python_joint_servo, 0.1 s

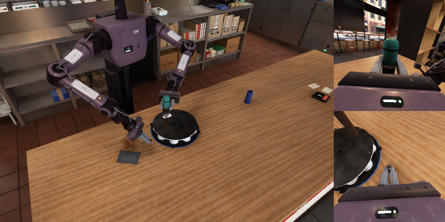R joints 74 68 -106 97 -17 -2 -97, 575 -272 70, 57 38 -73, 51 -86 -5, 5. L joints 69 19 -99 83 23 -5 -108, 617 -177 278, 56 -82 4, -83 -56 1, 36. Torso joints 726. Base. Camera 1197 -748 928, -55 54 -64, 70 71 0
right.servo_j([1.284, 1.187, -1.844, 1.687, -0.297, -0.038, -1.701])
right.gripper.move(0.005)
left.servo_j([1.200, 0.334, -1.725, 1.440, 0.402, -0.092, -1.881])
left.gripper.move(0.036)
torso.move(0.726)
base.move(0.000, 0.000, 0.000)

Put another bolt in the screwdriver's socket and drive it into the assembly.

right.servo_j([1.199, 1.197, -1.843, 1.710, -0.077, -0.027, -1.762])
right.gripper.move(0.000)
left.servo_j([1.196, 0.334, -1.726, 1.436, 0.407, -0.088, -1.883])
left.gripper.move(0.001)
